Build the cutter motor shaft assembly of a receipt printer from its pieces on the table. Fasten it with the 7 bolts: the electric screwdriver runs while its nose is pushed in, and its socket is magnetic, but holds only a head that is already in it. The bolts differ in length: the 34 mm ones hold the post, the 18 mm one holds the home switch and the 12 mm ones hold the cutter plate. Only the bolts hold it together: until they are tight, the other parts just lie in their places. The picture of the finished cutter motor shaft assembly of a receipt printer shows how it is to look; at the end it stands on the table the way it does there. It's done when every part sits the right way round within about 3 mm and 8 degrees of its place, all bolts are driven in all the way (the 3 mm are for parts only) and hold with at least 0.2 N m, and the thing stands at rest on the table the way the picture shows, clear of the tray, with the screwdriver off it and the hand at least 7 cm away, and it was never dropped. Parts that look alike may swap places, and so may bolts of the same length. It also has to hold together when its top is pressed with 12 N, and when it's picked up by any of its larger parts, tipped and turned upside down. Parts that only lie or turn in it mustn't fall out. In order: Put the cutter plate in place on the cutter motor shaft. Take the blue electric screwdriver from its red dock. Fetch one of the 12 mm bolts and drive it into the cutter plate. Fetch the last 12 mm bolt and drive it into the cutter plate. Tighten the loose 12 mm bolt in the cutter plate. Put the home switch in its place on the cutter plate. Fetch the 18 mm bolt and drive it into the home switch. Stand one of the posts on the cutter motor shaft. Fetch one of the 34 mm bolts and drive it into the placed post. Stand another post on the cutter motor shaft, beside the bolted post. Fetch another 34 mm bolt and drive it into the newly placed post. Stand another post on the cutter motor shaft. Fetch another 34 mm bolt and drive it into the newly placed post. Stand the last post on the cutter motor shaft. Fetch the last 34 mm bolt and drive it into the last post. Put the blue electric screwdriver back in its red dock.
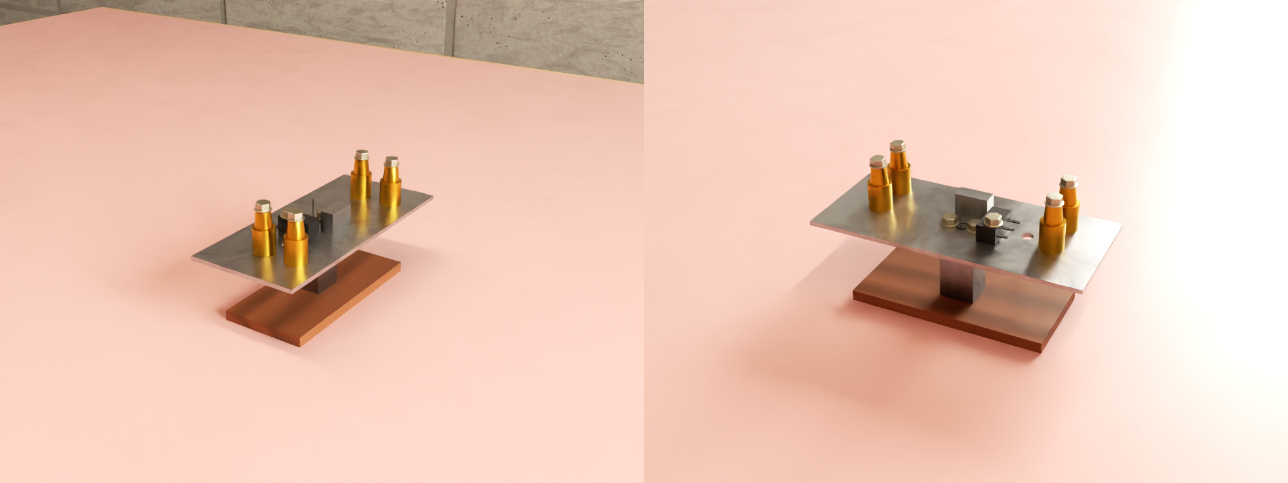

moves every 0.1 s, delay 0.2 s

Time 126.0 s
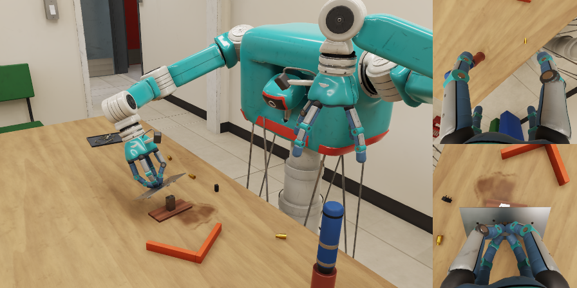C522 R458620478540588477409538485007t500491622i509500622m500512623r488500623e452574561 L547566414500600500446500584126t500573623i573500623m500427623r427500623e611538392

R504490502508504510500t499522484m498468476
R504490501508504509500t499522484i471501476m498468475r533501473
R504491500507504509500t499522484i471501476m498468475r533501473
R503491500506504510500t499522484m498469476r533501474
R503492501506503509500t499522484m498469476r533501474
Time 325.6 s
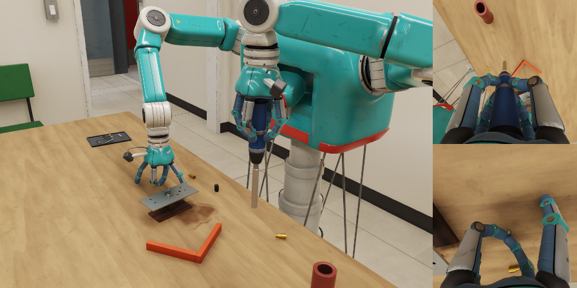C522 R458635502499600500532500595000t500495611i576500622m500506611r425500621e450530553 L516563418501600500445501416024t500517622i518500622m500480622r481500622e583523394

Li463505469m498537469r539505466
Li463505469m498537469r539505466
Li463505469m498537469r539505466
Li463505469m498537469r539505466
Li463505469m498537469r539505466
Li463505469m498537469r539505466
Li463505469m498537469r539505466
Li463505469m498537469r539505466
Li463505469m498537469r539505466
Li463505469m498537469r539505466
Li463505469m498537469r539505466
Li463505469m498537469r539505466
Li463505469m498537469r539505466
Li463505469m498537469r539505466
Li463505469m498537469r539505466
Li463505469m498537469r539505466
Li463505469m498537469r539505466
Li463505469m498537469r539505466
Li463505469m498537469r539505466
Li463505469m498537469r539505466
Li463505469m498537469r539505466
Li463505469m498537469r539505466
Li463505469m498537469r539505466
Li463505469m498537469r539505466
Li463505469m498537469r539505466
Li463505469m498537469r539505466
Li463505469m498537469r539505466
Li463505469m498537469r539505466
Li463505469m498537469r539505466
Li463505469m498537469r539505466
Li463505469m498537469r539505466
Li463505469m498537469r539505466
Li463505469m498537469r539505466
Li463505469m498537469r539505466
Li463505469m498537469r539505466
Li463505469m498537469r539505466
Li463505469m498537469r539505466
Li463505469m498537469r539505466
Li463505469m498537469r539505466
Li463505469m498537469r539505466
Li463505469m498537469r539505466
Li463505469m498537469r539505466
Li463505469m498537469r539505466
Li463505469m498537469r539505466
Li463505469m498537469r539505466
Li463505469m498537469r539505466
Li463505469m498537469r539505466
Li463505469m498537469r539505466
Li463505469m498537469r539505466
Li463505469m498537469r539505466
Li463505469m498537469r539505466
Li463505469m498537469r539505466
Li463505469m498537469r539505466
Li463505469m498537469r539505466
Li463505469m498537469r539505466
Li463505469m498537469r539505466
Li463505469m498537469r539505466
R500494503 L497497504501500500500i463505469m498537469r539505466
R498486507 L491497510502502500500i463505469m498537469r539505466
R495475513 L483497519504504500500i463505469m498537469r539505466
R494464519e497472524 L475496529507505501500i463505469m498537469r539505466
R492458522499502500500 L469495535509507501500i463505469m498537469r539505466
